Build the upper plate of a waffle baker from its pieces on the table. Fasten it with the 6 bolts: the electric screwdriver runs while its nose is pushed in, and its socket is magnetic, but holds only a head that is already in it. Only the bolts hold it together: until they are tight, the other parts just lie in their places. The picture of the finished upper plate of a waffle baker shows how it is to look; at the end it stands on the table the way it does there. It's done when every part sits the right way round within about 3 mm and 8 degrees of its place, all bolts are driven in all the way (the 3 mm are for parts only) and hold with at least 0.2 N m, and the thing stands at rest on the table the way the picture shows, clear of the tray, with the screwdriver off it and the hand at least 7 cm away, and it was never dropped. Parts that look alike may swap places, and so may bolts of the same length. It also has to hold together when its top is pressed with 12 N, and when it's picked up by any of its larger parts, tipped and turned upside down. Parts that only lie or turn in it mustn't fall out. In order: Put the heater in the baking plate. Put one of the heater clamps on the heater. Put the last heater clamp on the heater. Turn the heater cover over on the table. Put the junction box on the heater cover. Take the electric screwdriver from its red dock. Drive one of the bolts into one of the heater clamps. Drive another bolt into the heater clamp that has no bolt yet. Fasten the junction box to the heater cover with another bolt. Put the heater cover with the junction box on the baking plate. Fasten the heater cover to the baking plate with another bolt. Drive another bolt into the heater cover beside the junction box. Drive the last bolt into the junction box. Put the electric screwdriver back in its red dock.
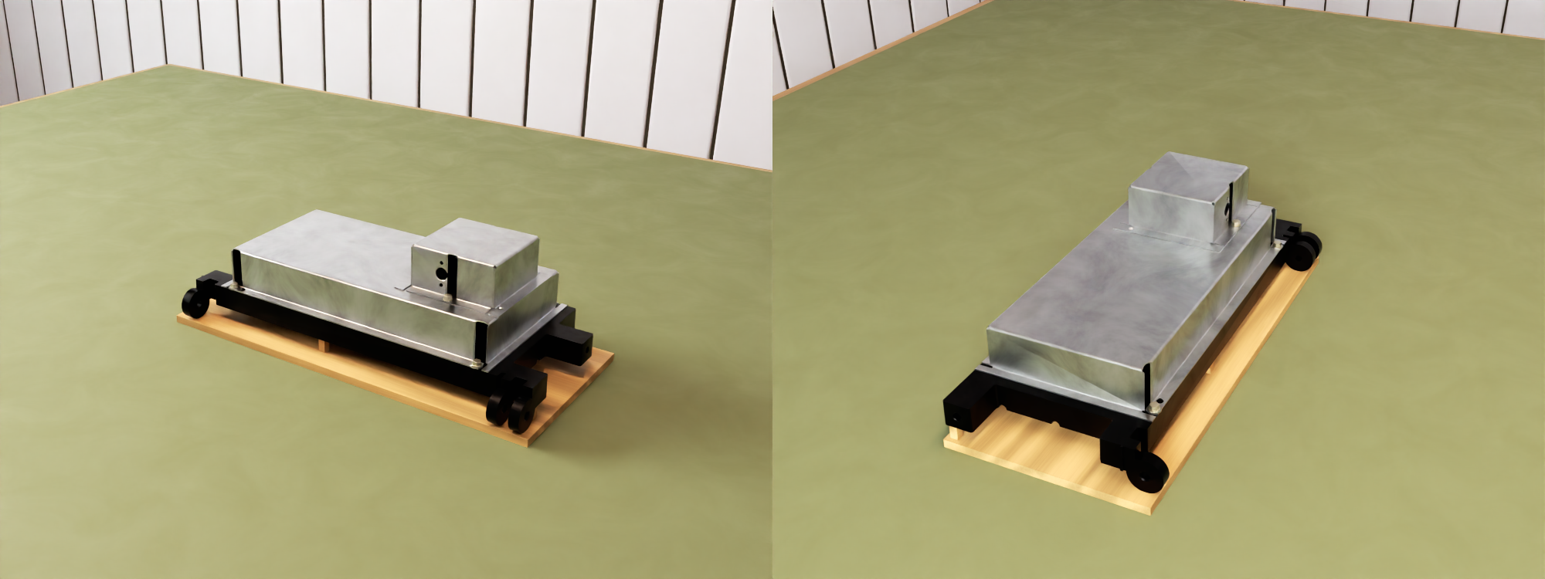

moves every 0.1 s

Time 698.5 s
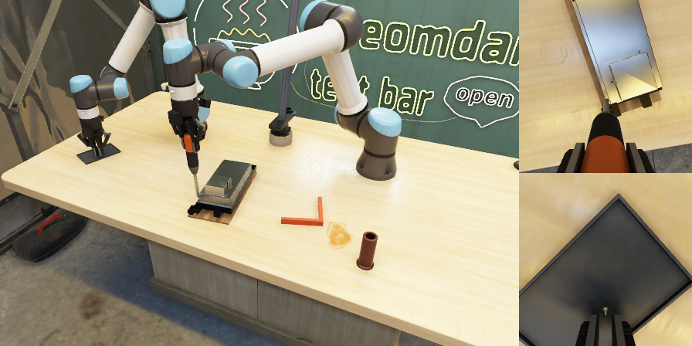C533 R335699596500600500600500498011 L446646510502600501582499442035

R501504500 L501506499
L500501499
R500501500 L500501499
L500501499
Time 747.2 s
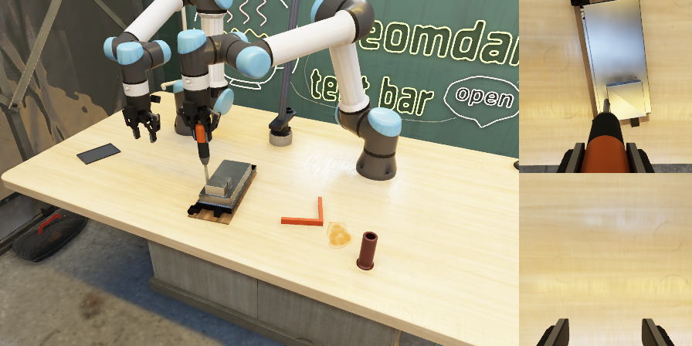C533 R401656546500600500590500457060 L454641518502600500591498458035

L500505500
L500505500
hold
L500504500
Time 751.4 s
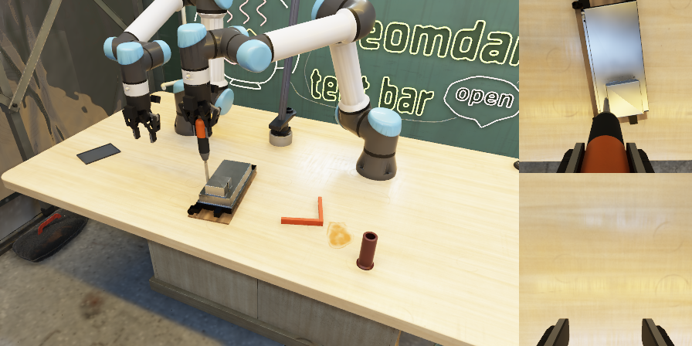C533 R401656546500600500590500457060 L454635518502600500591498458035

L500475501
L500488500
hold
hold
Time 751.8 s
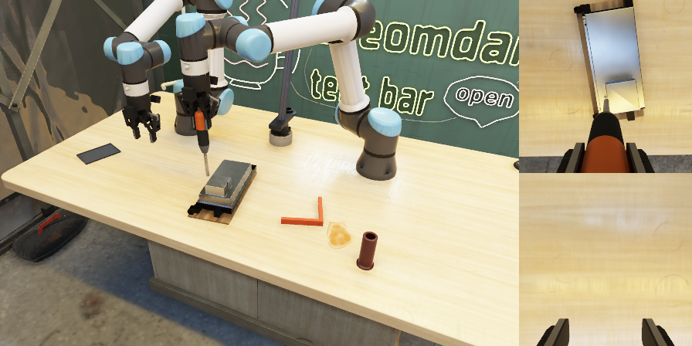C533 R401656546500600500590500457060 L454630518502600500591498458035

hold
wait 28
L501497500
L503495499
L510492495500499500500
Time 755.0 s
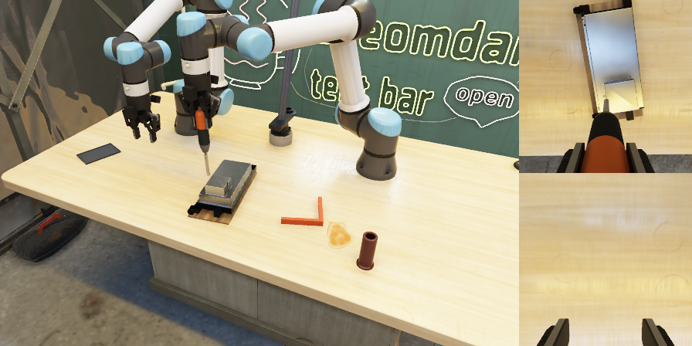C533 R401656546500600500590500457060 L455629517502600500591498458035

L519490490500497500500
L530490483500495500500
L537493478500493500500
L542494475500492500500
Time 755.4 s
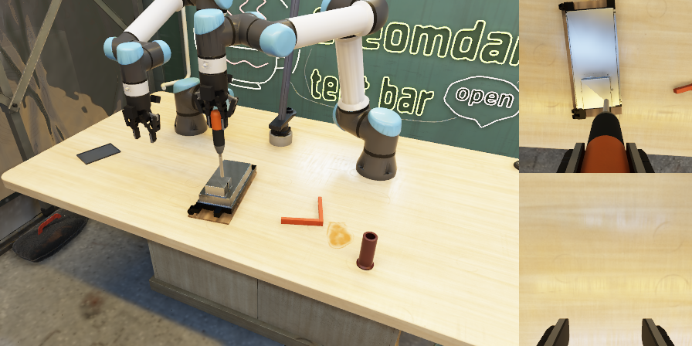C533 R401656546500600500590499457060 L469626509502600501594499466035

L542494476500493500500
L543494474500493500500
L542495474500493500500
L542495474499493499500
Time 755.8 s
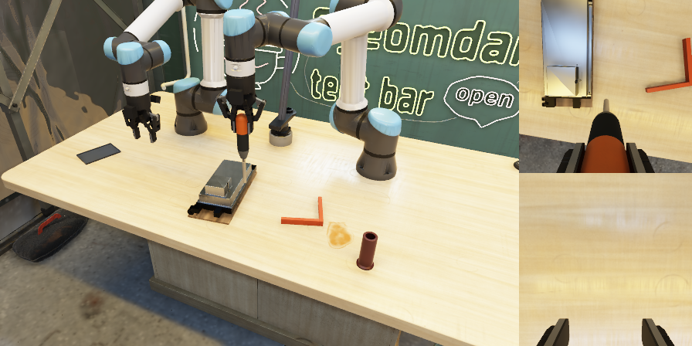C533 R401656546500600500590499457060 L488624498501600501597500476035

L542496474499493499500
L542497474500492500500
L541498476500492500500
L542497475499493499500
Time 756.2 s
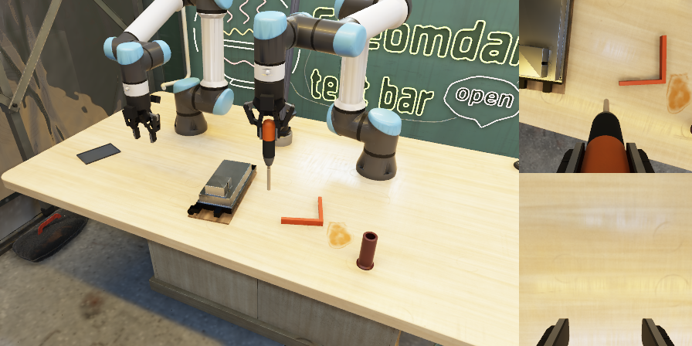C533 R401656546500600500590499457060 L506624487500600501599500487035

L542496474499493499500
L542497473500493500500
L542497473500493500500
L542497474500492500500
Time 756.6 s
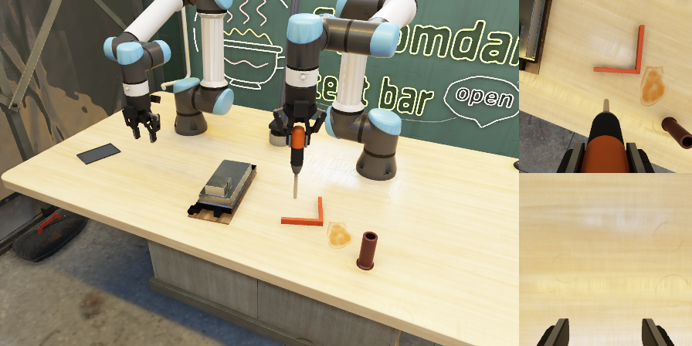C533 R401656546500600500590499457060 L525623475500600501600500498035

L542495475500493500500
L542494474500493499500
L542494474500493499500
L545496473500492500500
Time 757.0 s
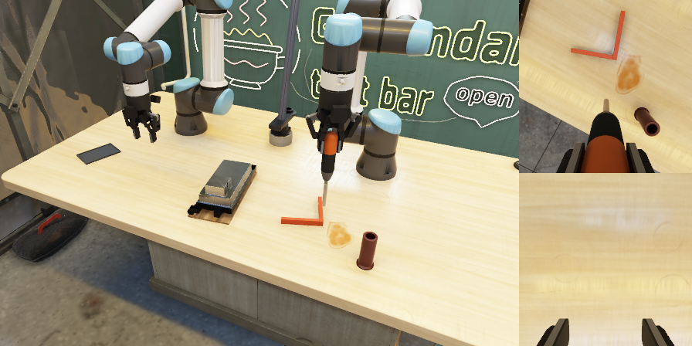C533 R401656546500600500590499457060 L544621464499600501600501509035

L545497473500493500500
L543497473500493500500
L539498475499493499500
L536503478499494499500
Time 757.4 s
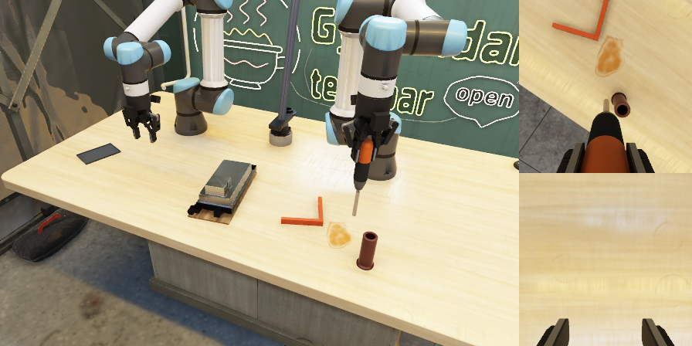C533 R401656546500600500590499457060 L562620453499600501598501520035

L531510483500495500500
L522519489500496500500
L515525493
L505528497500499499500
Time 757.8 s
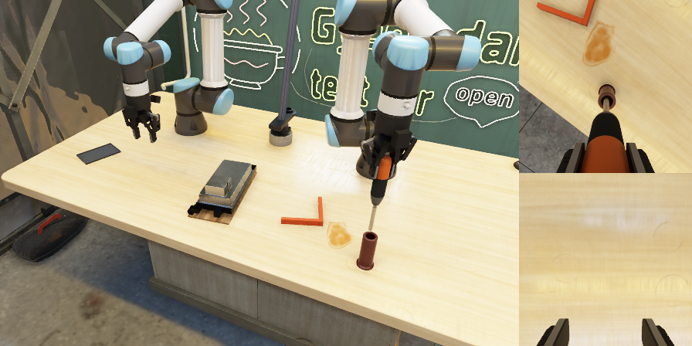C533 R401656546500600500590500457060 L571630448499600501597501525035

L501531499
L499533500
L500533500
L500531500
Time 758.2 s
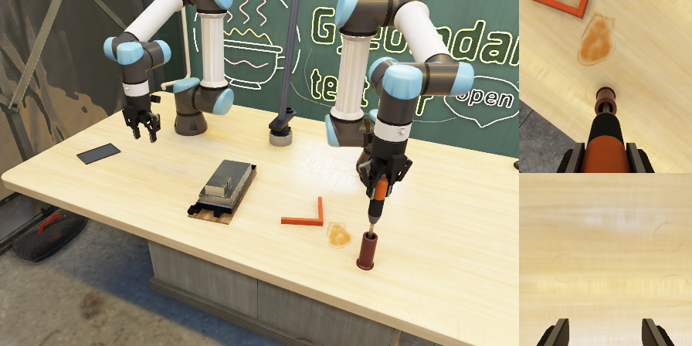C533 R401656546500600500590500457060 L571644448499600502597500525035

L500526500
L500519499
L499511499
hold
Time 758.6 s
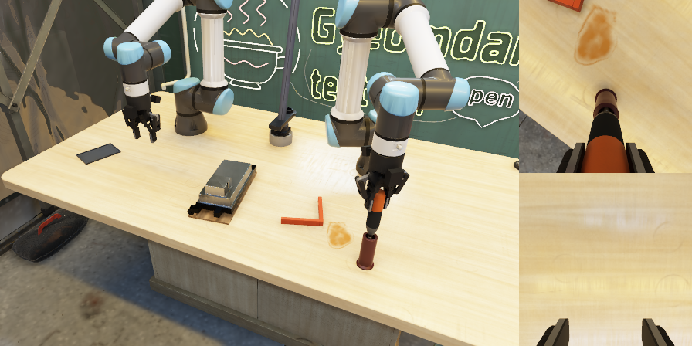C533 R401656546500600500590500457060 L571652448499600502597500525035

hold
hold
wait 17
L501500499499500501500
L501502499
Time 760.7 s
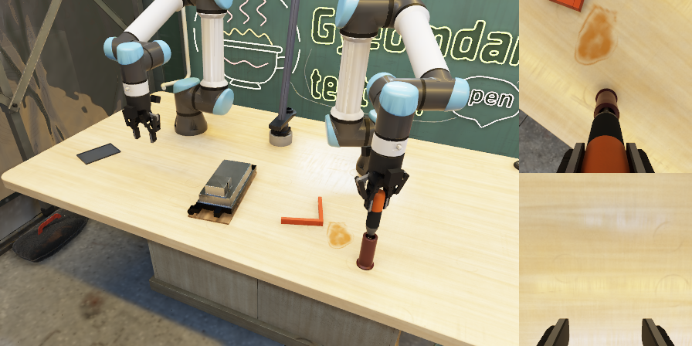C533 R401656546500600500590500457060 L571652447499600501597501525035

L501503500
L500504500
L500504500
L500505500
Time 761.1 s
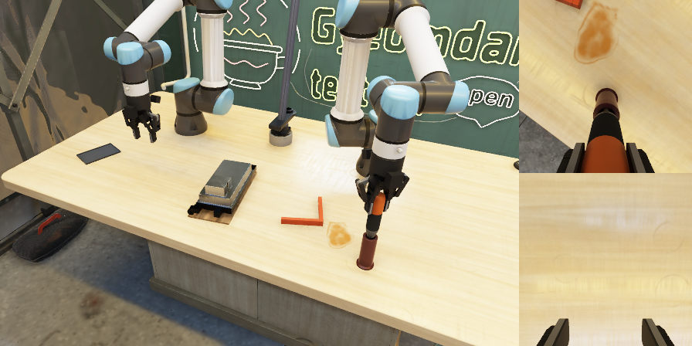C533 R401656546500600500590500457060 L571654447498600501597501525035

L500504500
L500504500
L500502500
hold
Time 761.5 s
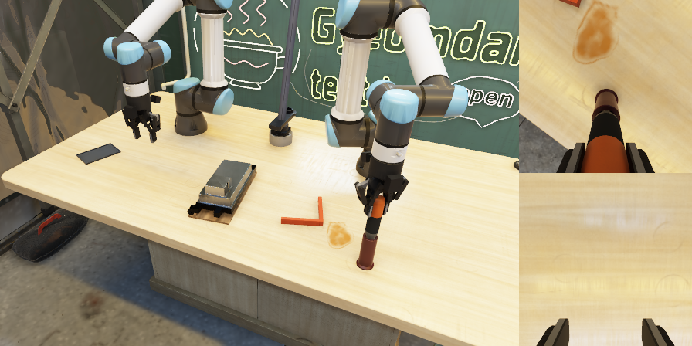C533 R401656546500600500590500457060 L571656447498600501597501525035

hold
hold
L500499500
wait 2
L500500500500500500523
hold
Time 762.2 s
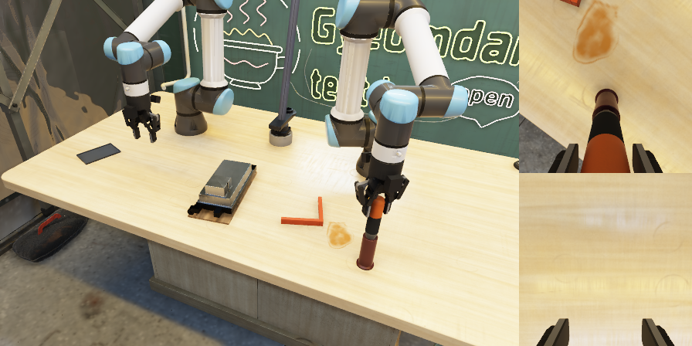C533 R401656546500600500590500457060 L571656447498600500597501525059

hold
L500500500
hold
L500499500
L500497500
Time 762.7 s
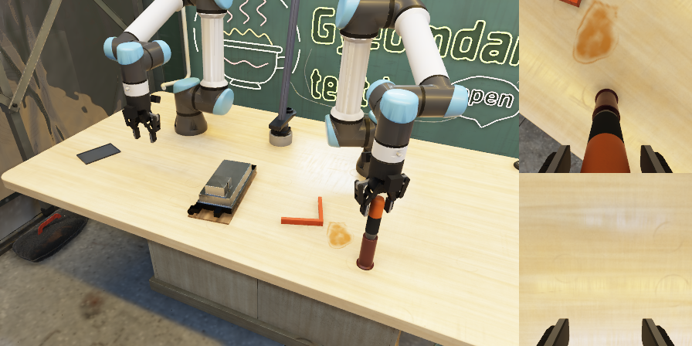C533 R401656546500600500590500457060 L571656447498600500597501525058

L499492499
L499484499
L501473500
L501466500
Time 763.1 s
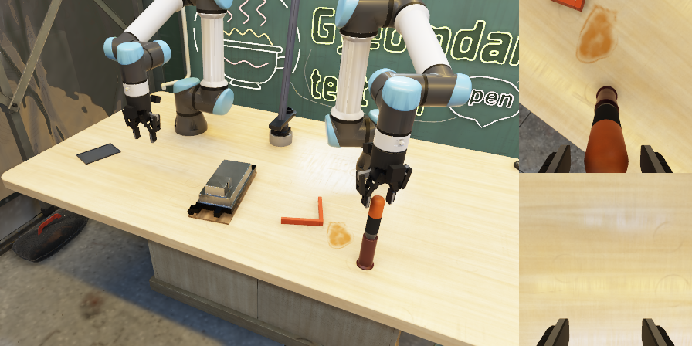C533 R401656546500600500590500457060 L571647447498600500597501525058

L501464501
L500470501
L500480501
L500490501
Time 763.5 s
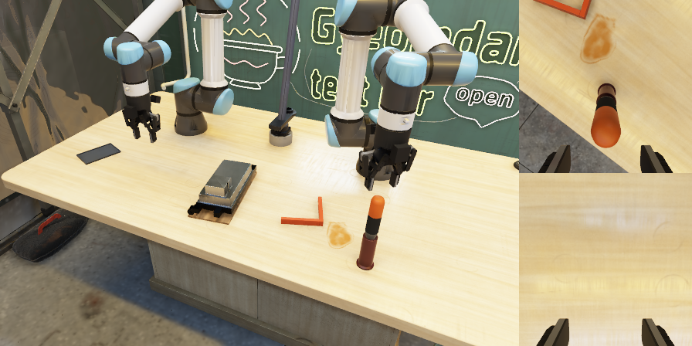C533 R401656546500600500590500457060 L571636448498600500597501525058

L500495500
hold
hold
hold
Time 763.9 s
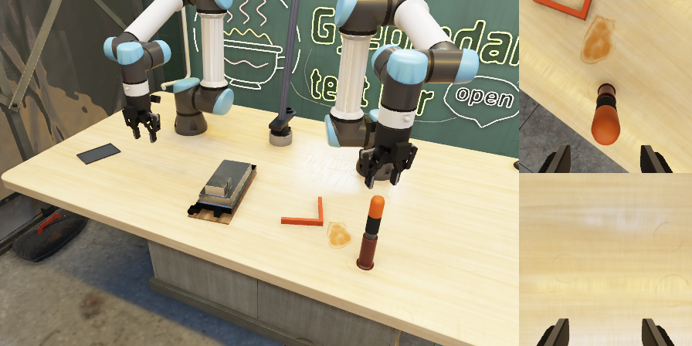C533 R401656546500600500590500457060 L571635447498600500597501525058

hold
hold
hold
hold
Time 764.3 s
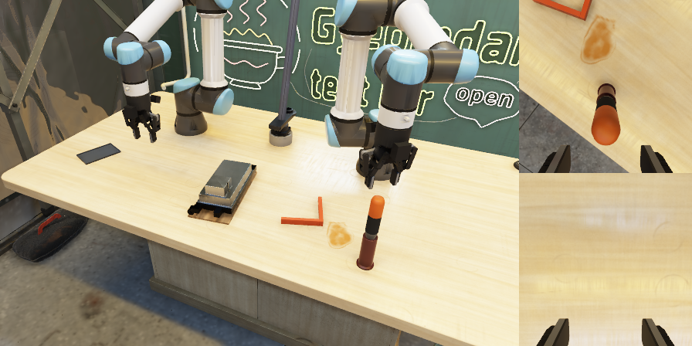C533 R401656546500600500590500457060 L571635447498600501597501525058

hold
hold
hold
hold
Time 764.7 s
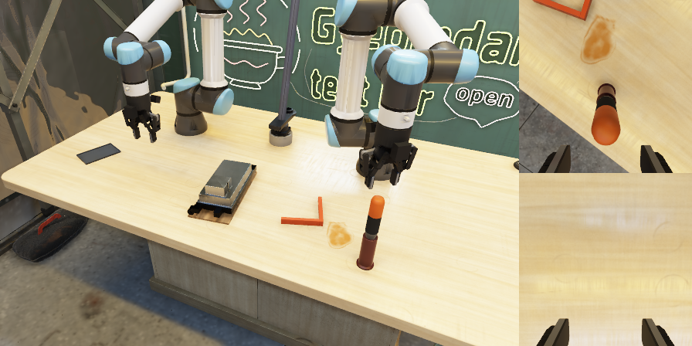C533 R401656546500600500590500457060 L571635447498600501597501525058

done
